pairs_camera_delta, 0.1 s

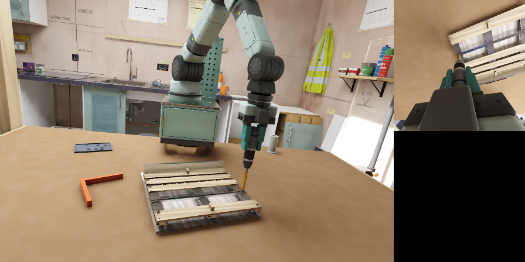R 161 42 677, -11 96 27, -98 -6 -20, 31. Camera 1160, 11 -96 -27

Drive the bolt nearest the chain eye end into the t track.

grip=-31
